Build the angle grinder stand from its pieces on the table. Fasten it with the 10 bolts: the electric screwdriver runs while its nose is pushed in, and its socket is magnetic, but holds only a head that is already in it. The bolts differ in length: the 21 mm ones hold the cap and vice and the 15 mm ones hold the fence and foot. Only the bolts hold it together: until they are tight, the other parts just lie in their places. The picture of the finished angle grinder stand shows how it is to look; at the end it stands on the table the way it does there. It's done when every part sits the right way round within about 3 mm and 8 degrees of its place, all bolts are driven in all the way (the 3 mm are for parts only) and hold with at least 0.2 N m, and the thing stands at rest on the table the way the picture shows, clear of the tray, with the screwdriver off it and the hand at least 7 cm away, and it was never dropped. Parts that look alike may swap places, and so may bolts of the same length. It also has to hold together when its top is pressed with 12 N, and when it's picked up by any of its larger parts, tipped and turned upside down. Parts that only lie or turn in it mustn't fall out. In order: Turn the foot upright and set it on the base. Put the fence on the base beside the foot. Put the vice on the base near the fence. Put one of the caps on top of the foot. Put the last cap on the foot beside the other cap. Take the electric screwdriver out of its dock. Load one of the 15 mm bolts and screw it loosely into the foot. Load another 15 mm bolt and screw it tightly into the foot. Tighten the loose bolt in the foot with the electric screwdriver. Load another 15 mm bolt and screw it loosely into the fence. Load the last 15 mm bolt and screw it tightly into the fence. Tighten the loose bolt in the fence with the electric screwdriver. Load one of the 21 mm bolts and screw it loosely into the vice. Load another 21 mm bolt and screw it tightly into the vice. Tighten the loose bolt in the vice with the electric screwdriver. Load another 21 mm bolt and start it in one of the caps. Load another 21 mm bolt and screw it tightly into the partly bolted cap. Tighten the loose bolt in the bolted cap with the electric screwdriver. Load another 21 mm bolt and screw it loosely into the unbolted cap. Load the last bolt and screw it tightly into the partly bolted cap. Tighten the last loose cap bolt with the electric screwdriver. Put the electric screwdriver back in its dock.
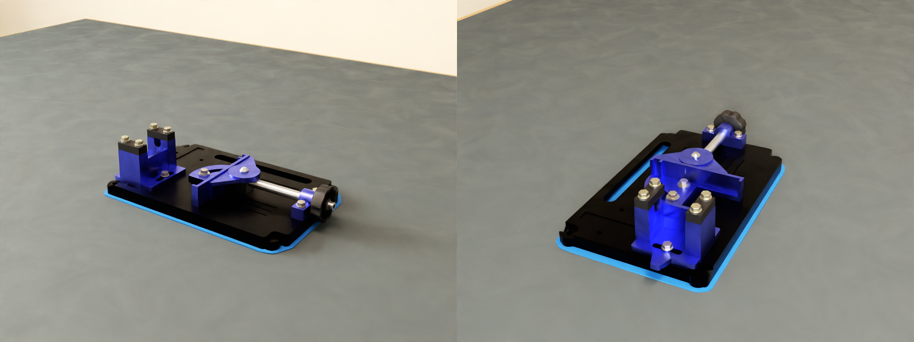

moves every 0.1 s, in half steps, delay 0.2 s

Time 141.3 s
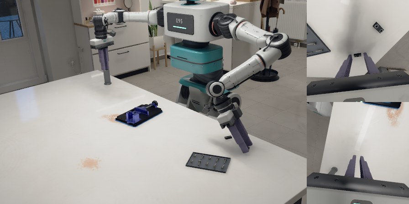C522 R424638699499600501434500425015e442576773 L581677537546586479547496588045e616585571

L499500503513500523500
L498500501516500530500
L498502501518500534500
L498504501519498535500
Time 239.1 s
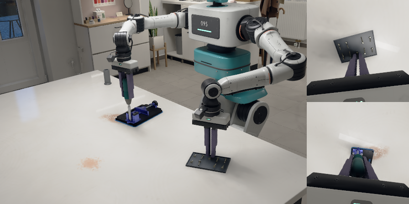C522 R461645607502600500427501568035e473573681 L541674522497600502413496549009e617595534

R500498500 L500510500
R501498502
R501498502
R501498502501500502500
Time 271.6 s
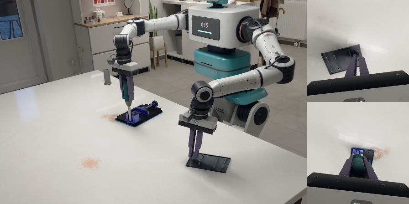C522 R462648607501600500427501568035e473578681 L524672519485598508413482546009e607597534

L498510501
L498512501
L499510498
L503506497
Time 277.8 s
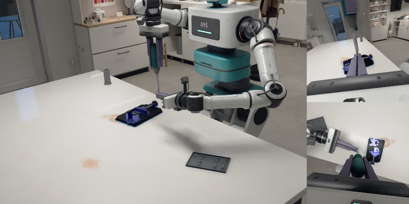C522 R496608598501600501427501568035e483554670 L498637599452518586587501549003e607626548

R500502500
hold
hold
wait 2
R502500499
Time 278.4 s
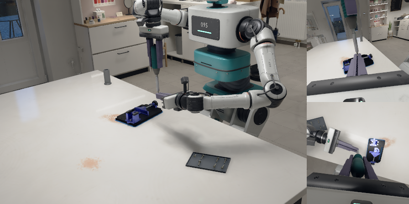C522 R496609598502600501427501568035e483554671 L498637599452518586587500549003e607626548

R501500497
R503500497
R501502497
L501498502
R500506500
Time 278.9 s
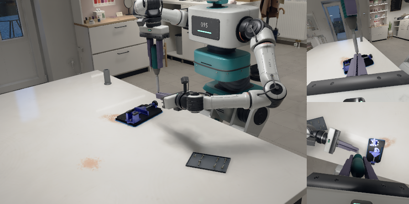C522 R496609598501600501427500568035e483554670 L498637599452518586587501549003e607626548

R501510502
R499516503
R498518501
hold
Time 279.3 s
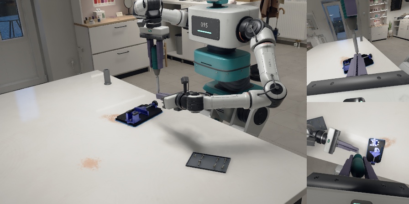C522 R496610598501600501427501568035e483555670 L499638599452519586587500549003e607626548

R500506500
R500498500
R500496500
hold
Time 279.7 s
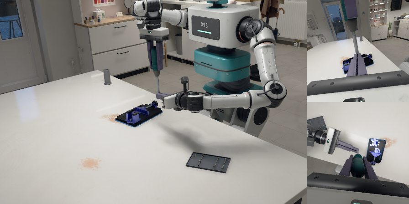C522 R496611598502600501427501568035e482555670 L499637599452519586587500549003e607626548

hold
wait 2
L500500500501500502514
L500500500501500502512
L500498500500500500500
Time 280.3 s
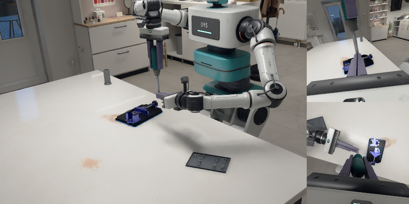C522 R496610598502600501427501568035e483555670 L499637599452518586587500549002e607626548

hold
hold
hold
R500496500
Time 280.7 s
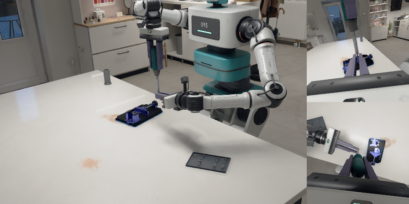C522 R496610598501600500427501568035e482555670 L498637599452518586587501549014e607626548

R500480500
R497466503 L504502498
R485476516 L511502486
R468498530 L520502471499500498500
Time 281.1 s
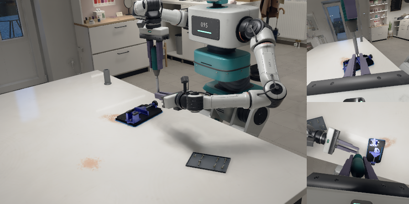C522 R496609598502600501427501568035e483555670 L498637599452518586587501549014e607626548

R453524541 L525508458500498485500
R446540549 L528514447499494470500
R443548553 L530522442499488450500
R442550555 L529528445498482435500
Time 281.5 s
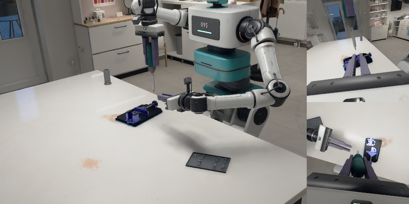C522 R490609604501600500427501568035e479555677 L502637593452520585587497550014e610624547

R442550555 L529528445497476431500
R443552553503500501500 L530530442496472429503
R449556548 L530530442495468432500
R457558540 L530528440493464433497
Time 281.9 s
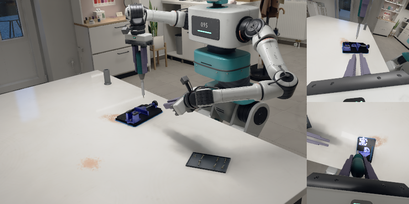C522 R477620615501600500427501568035e472562690 L507642581455542579570462561014e614612540

R472556526 L530526442490458436500
R490552511 L531526439489454439500
R501540502 L531526439488452441500
R500528500 L531526437486448445500
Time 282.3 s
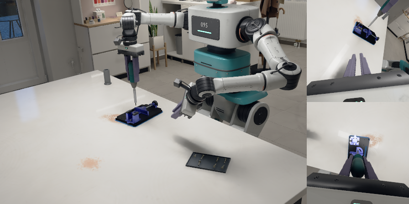C522 R468633624501600501427500568035e468569699 L512649568463567564525441577011e614603536

R500514500 L531524437483446448500
L533524438481442454500
L533524438478440457500
R500496500 L533522438475440461503
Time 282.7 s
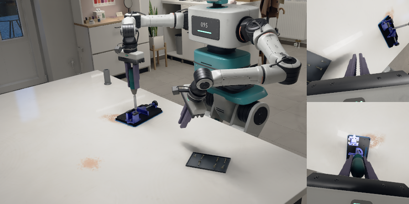C522 R468641624501600501427500568035e468572699 L518656554474586544470450581011e612597534

L531520439473440466500
L530522442473440471500
L524526452477450478500
L517532466482464484496
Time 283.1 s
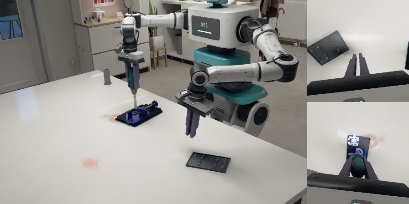C522 R468640624501600501427500568035e468572699 L525661539487598518425479563011e609595533

L509534482490482492500
L505530496
L501518502498500501505
hold
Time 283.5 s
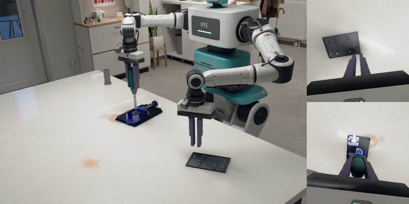C522 R468640624501600501427500568035e468572699 L529668530497600502409496541014e606597534

L500500500
hold
hold
hold
hold
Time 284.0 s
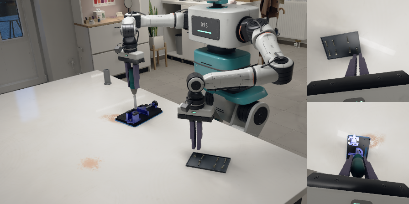C522 R468640624501600501427500568035e468572699 L529670530496600502409496541009e606597534

hold
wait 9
R500502500
R499504498498500501500
R499506498
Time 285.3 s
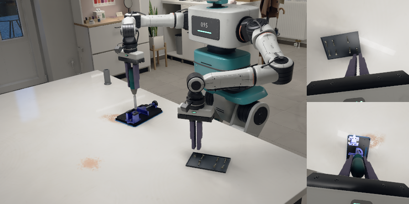C522 R468640624501600501427500568035e468572699 L529670530496600502409496541009e606597534

R500506500
R502508499
R502506499
R500506500
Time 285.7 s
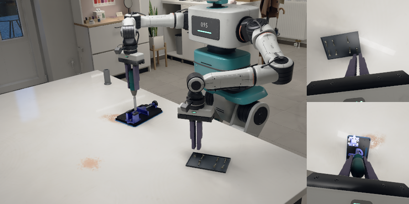C522 R467642624501600500427500568035e468573699 L529670530496600502409496541009e606597534

R501506502
R501506502
R500504500
R500502500
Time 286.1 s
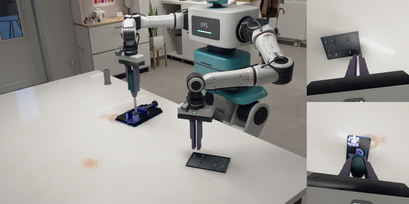C522 R468644624500600500427500568035e468574699 L529670530496600502409496541009e606597534

hold
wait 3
R500496500
R499496498
R499498498
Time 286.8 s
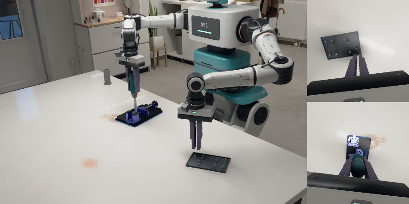C522 R468645624501600500427500568035e468574699 L529670530496600502409496541009e606597534

R501502497
R500506500
R500506500
hold
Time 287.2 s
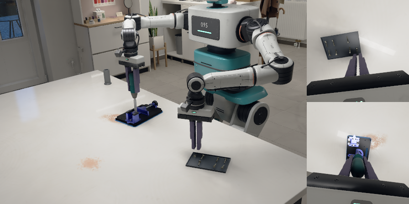C522 R468645624501600501427500568035e468574699 L529670530496600502409496541009e606597534

hold
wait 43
R497502499 L499502498501500502500
R497500497 L500504496503500505500
L500504496503502507500
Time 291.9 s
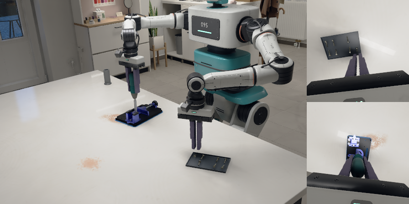C522 R468646624501600500427500568035e468575699 L529670530496600502409496541009e606597534

R501500497 L498504496503502507500
R502500499 L498504496503502505500
R503500501 L498504496503502505500
R501500502 L497504495503502507500
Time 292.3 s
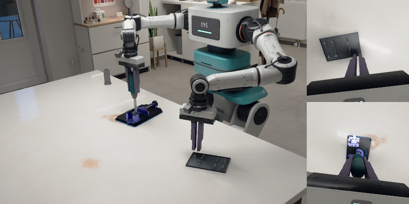C522 R468646623501600501427500568035e468575698 L529671529491600504410491542009e609597534

R500500504 L499504494503502507500
R497500503 L500504496503502507500
R496500502 L498504496503502507500
R496500500 L498506496
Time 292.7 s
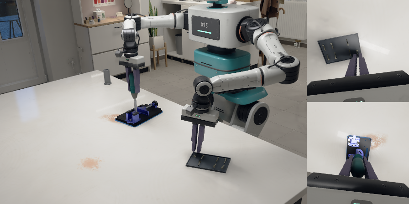C522 R468646624501600500427500568035e468575699 L528672528487599507411485543009e612597534

R498500496 L497508495
L498508496
R500500500 L499510498
L500510500
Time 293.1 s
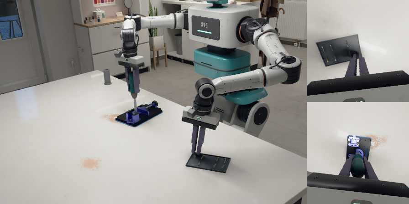C522 R467646624501600501427501568035e468575699 L528673527484598508412482543009e613597534

L501508502
L502506499
L504502498
L504502498498500496500
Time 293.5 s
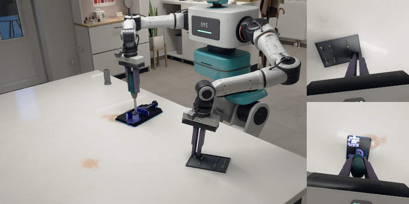C522 R467646624501600500427501568035e468575699 L528675528484598508412482543009e613598534

L502502499495500489500
L499504498492500484500
L500506500492500484500e460500499
Re500492500 L498504501495500489500
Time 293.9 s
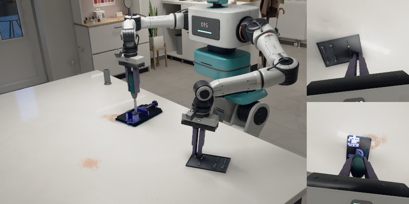C522 R468646624501600500427501568035e468575699 L529676527490599505411488544009e611598534

L500502500
L500502500499500498500
hold
hold
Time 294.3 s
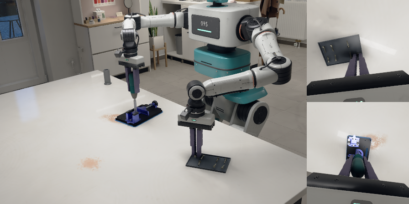C522 R467645624501600500427500568035e468574699 L528676527496600502410496544009e605597534

L500502500500500500491
hold
hold
hold
